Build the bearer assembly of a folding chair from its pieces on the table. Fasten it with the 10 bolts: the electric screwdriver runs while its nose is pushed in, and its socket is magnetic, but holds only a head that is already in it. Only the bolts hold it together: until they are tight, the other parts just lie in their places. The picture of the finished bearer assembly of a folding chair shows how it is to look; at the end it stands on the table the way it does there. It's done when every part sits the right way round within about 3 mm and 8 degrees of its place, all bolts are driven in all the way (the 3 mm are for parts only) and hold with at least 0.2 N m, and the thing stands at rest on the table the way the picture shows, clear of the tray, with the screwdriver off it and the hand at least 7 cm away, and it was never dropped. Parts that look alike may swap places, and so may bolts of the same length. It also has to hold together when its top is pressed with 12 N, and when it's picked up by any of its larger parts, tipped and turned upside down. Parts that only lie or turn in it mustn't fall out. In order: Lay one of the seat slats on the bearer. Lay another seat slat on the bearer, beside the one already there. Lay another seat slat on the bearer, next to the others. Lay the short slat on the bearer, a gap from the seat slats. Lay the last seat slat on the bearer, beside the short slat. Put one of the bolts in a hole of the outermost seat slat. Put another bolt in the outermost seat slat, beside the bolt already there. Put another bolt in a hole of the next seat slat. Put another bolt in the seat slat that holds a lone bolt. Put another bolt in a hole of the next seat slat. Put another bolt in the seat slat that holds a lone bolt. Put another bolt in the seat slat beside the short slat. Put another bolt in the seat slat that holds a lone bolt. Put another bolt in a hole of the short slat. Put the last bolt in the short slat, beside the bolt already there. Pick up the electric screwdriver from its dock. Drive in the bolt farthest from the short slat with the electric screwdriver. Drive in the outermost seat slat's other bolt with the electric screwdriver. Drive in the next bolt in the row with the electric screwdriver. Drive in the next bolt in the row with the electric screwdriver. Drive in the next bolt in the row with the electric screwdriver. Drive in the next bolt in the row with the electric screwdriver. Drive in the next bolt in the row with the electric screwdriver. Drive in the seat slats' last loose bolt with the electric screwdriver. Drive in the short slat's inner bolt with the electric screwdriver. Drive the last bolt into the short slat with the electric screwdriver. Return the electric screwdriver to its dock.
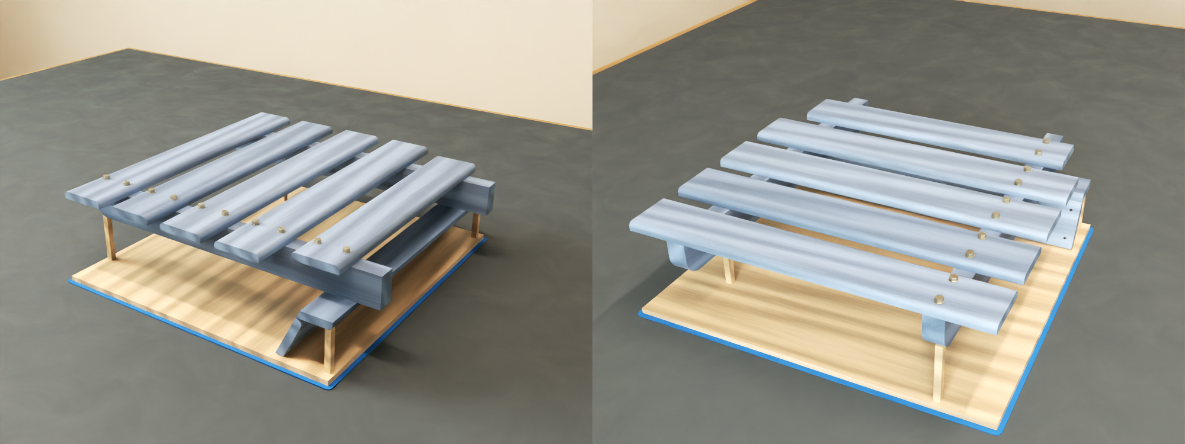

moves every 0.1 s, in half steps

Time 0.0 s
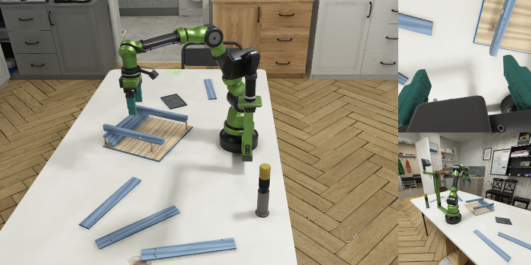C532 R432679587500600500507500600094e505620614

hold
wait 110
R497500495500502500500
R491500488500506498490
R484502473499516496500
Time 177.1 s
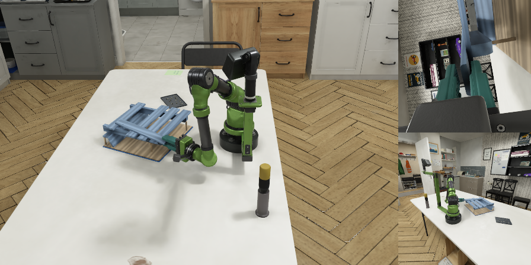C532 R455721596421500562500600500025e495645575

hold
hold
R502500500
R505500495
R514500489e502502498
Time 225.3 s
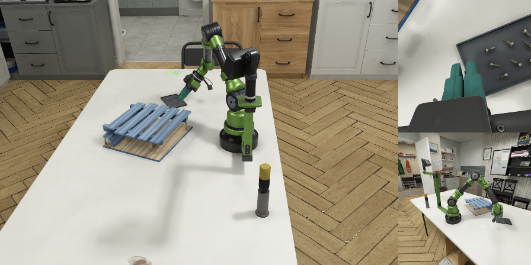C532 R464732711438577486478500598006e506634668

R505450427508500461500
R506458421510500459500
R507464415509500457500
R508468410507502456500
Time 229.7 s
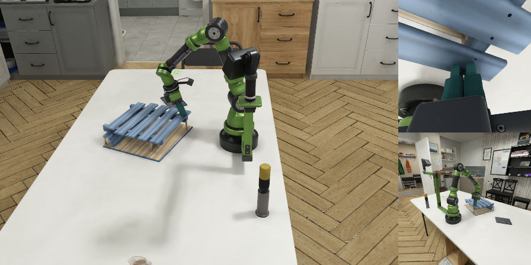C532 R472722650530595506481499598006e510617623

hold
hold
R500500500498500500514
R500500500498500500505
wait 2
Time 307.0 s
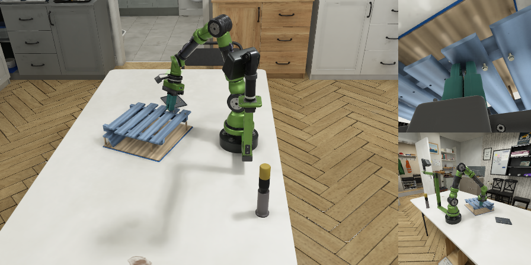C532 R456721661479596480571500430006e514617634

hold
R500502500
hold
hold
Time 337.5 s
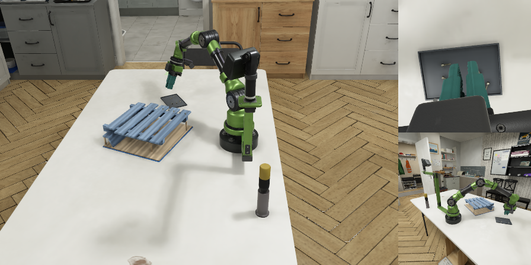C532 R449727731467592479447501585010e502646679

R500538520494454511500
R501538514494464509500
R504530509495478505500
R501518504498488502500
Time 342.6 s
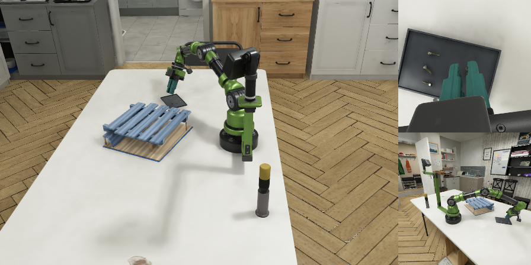C532 R450736734467587462425500566010e500663688

R498514498481498516500e505548522
R500518498475498519500
R499522496478498521500e509566525
R502520500481500516500
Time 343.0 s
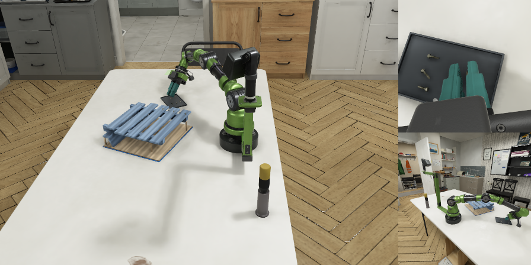C532 R450740734456574449424500565010e502675693

R500516500490500510500
R500512500497500505500
R498508500
R500504502
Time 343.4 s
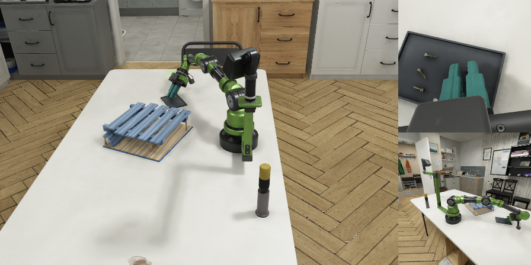C532 R449742734454571447424500565010e503681695

hold
hold
R500500500500500500490
hold
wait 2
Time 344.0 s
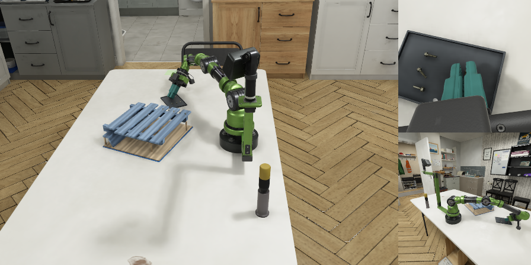C532 R450742734454571447424500565006e503681695

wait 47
R498498500
R498494498
R499486494502498498500
R498472482505496495500
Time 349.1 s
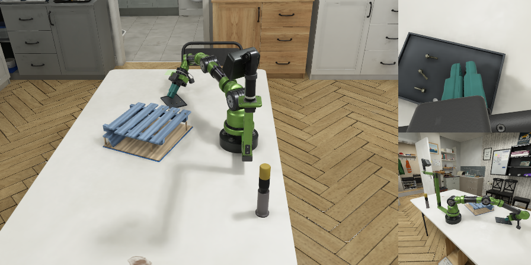C532 R449741734454571447424500565006e503679694

R497460468510494490500
R496450452518492486500
R495446438523488481500
R493450426526486478500
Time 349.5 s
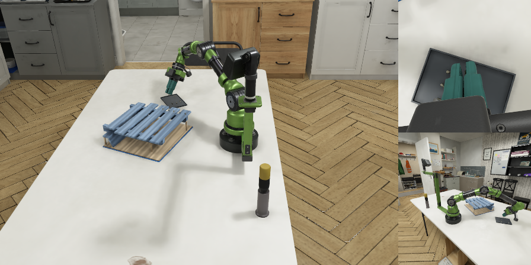C532 R449732726462579452421499561006e499657684

R491454420530484477500
R493456418530484479500e479408398
R493458418530484479500
R491460418531484481500
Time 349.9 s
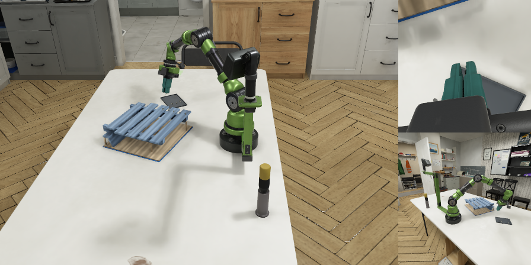C532 R447721706482594471414500551006e495636663

R487462417531484481500
R486466413531486483500
R488468413533486483500
R488474413534484485500
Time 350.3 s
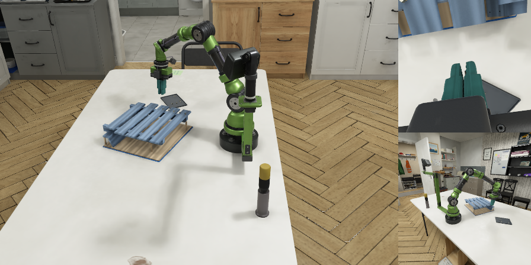C532 R444714688497600494409499541006e498625643

R488482413532484485500
R486496413532486487500
R483508420532486489500
R488520433529488490500
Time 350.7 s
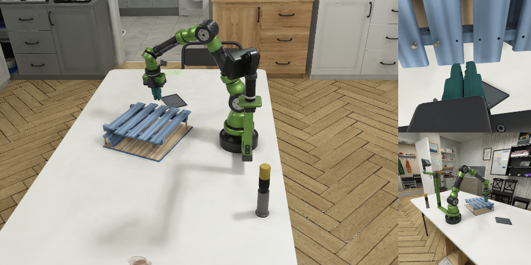C532 R442712672505599516405500531006e501621629

R493528448521492493500
R497528468513494495500
R499522484
R499512494502500500500
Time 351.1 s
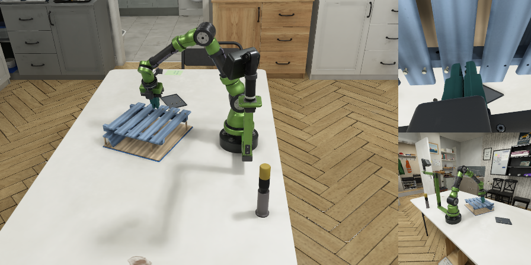C532 R441717662508595530403500525006e499622625

hold
hold
R500500502500500500500
hold
R500500500
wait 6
R500502502
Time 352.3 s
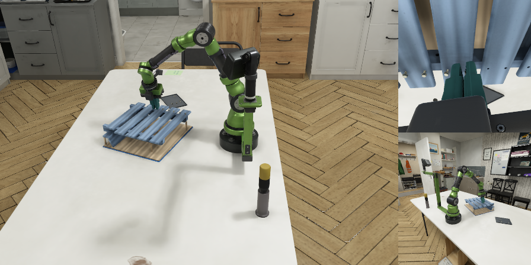C532 R440718662508595531403500525006e498622625

R501504506
R504506507
R504506509
R502506510
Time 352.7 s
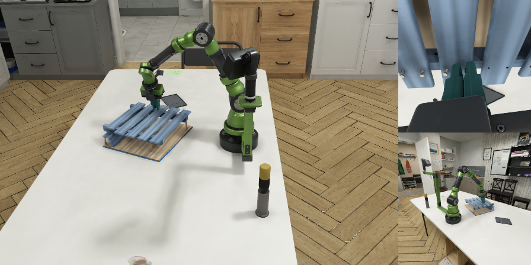C532 R441719664508595530403500525006e498622625

R501508506
R501506504
R500506502
hold
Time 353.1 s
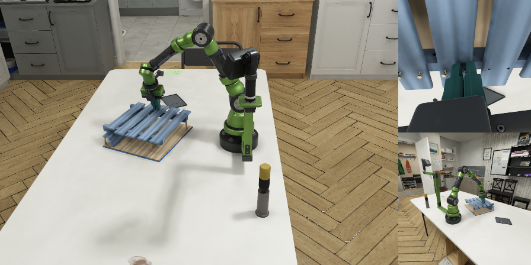C532 R441721664508595530403500525006e497622625

R500504502
hold
R500502502
R500502502
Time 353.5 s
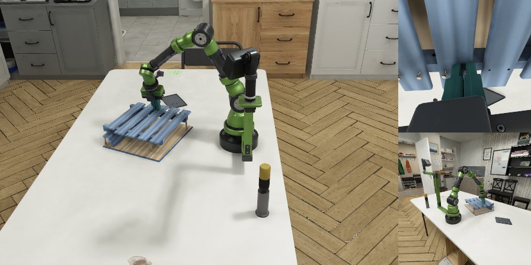C532 R441721664508595530403500525006e497623626

R500502502
hold
R500502500
hold
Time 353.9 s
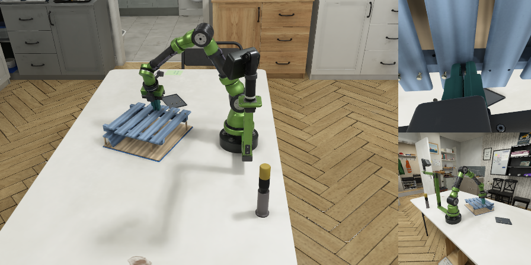C532 R441721664508595530403500525006e497623626

R500502500
hold
hold
hold
R500500500500500500514
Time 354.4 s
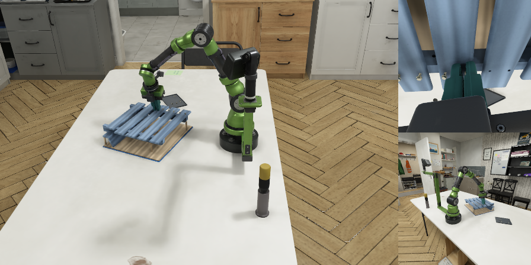C532 R441722664508595530403500525006e497623625

R500500500500500500505
hold
hold
hold
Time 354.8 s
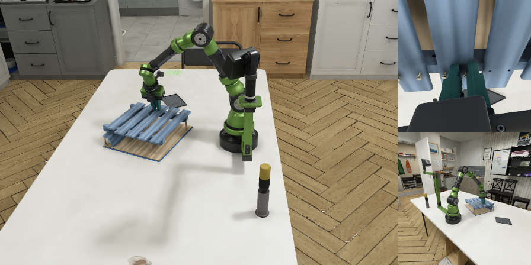C532 R441722664508595530403500525011e497623625

hold
hold
hold
hold
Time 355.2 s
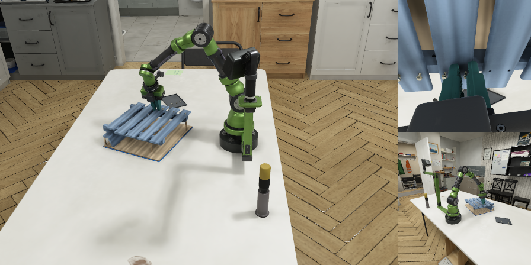C532 R441722664508595530403500525011e497623625

hold
hold
hold
hold
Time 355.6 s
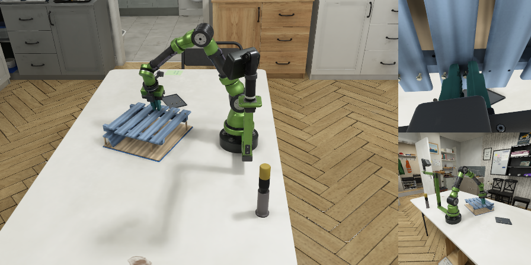C532 R441722664508595530403500525011e497623625

hold
hold
hold
hold
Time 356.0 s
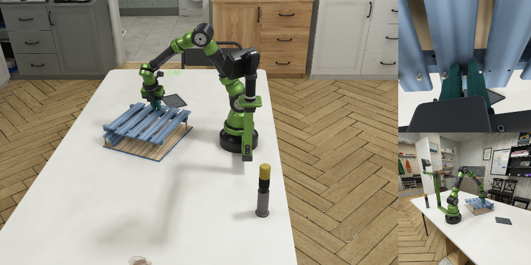C532 R441722664508595530403500525011e497623625

hold
hold
hold
hold
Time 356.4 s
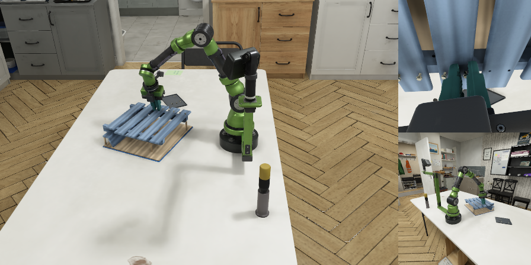C532 R441722664508595530403500525011e497623625

hold
hold
hold
hold
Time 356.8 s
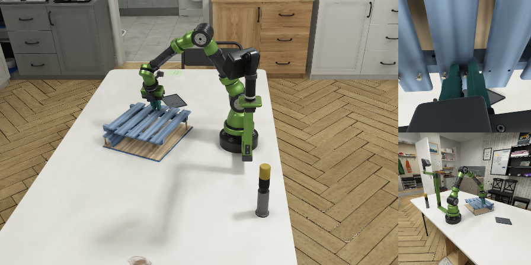C532 R441722664508595530403500525011e497623625

hold
hold
hold
hold
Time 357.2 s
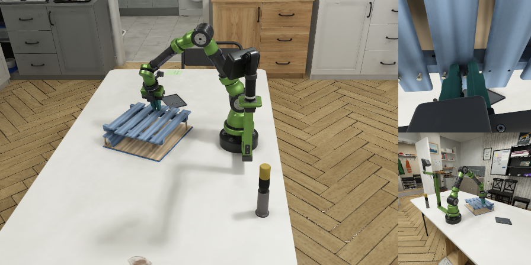C532 R441722664508595530403500525011e497623625

hold
hold
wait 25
R500494500
R501484504500500500516
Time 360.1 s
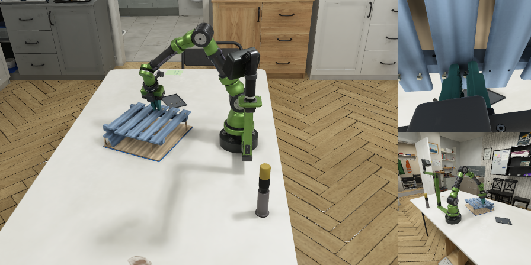C532 R441721664508595530403500525011e497623625

R500470510498504500500
R499462525496510501540
R499460545494518501540
R499468564493526504540
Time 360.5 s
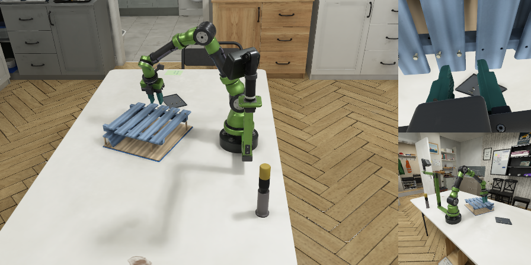C532 R441714670509596527405500532040e499622628

R498486578491530504540
R498504588489532504538
R497518593489534506500
R495528591489534508500
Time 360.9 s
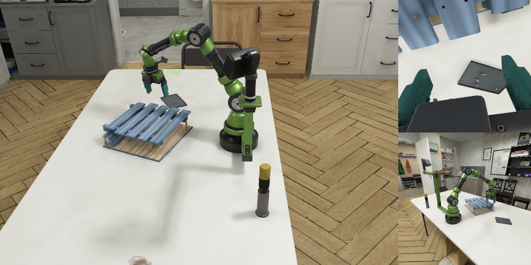C532 R440713688511598517416500554092e492627637

R496536589491534508500
R498542586491534508500
R495546585492534510500e465552558
R492550579492534510500
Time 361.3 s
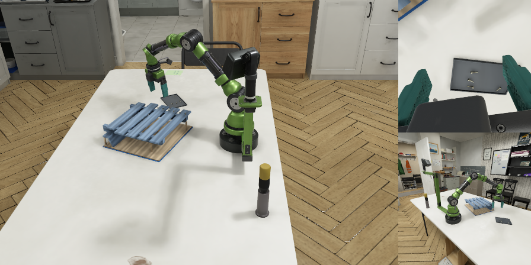C532 R439722707509599507432501574092e484637650

R493556573494534511500
R495562564494532511500
R498562549496528509500
R497556533497520507500
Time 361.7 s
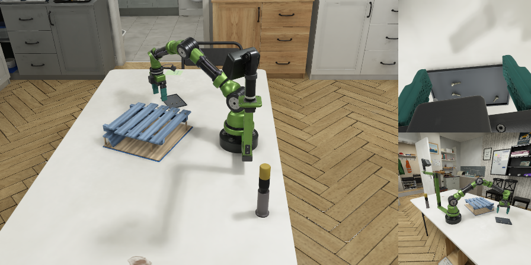C532 R439735721503600501452501588092e480649662

R498542519499512506500
R500526508501508504500
R498512502
R498502500500500500500
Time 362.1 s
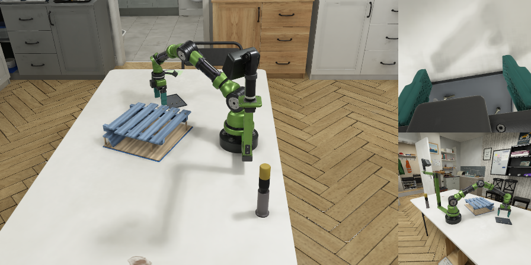C532 R438741723500600500458500591092e480653665

hold
hold
R500500500
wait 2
R500502500
R500504502
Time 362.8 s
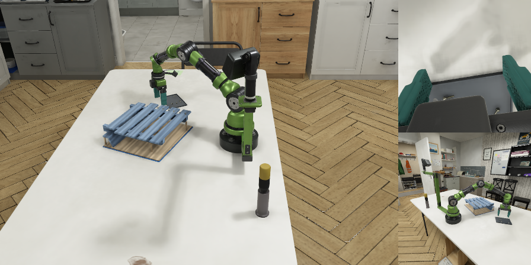C532 R438741723500600500457500590092e480653665

R500508500
R500510500
R502512500
R504512501
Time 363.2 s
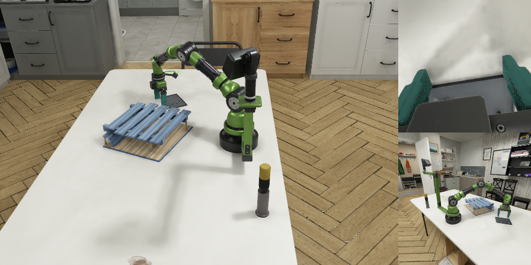C532 R438744723500600500457500590092e479654665

R504510501
R507506503500502500500
R509502504500506500500
R510500508500508500500
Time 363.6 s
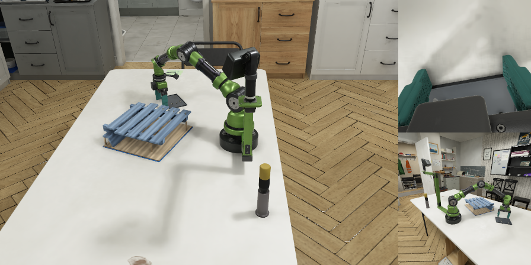C532 R439745724500600500459500591092e479654666

R515500513500512500500
R523502520502518498500
R532502524502526498500
R536502527500530498500
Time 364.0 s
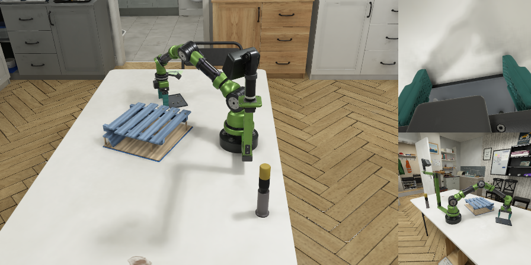C532 R442745727498600500471499596093e480654667

R545502529499536496500
R549504529501540496500
R555504529501542496500
R557502529500544498500
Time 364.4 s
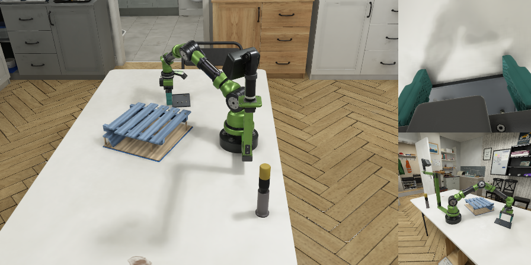C532 R450745732498600500497500600092e482654669

R561502526500544498500
R559504520499542496500
R560504514499544494500
R561502510499544496500
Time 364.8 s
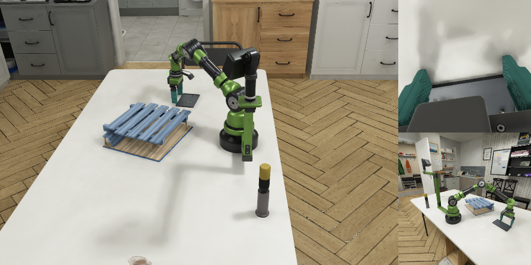C532 R460745736499600500527500596092e485653671

R560502504500542498500
R562504501499542496500e503490495
R561504497499542496500
R560504493497542496500
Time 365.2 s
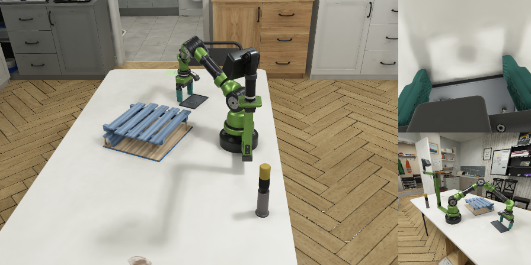C532 R470745737498600501550500587092e486650670

R559504488497542496500
R554502485497540496500
R545504482497534496500
R538504486497528496500
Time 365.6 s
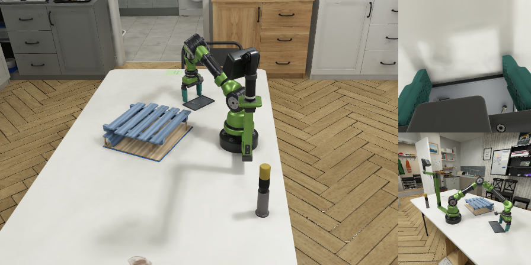C532 R480745735499600501573500569092e488647668

R528504488498520498500
R520504490498514498500
R514504491
hold
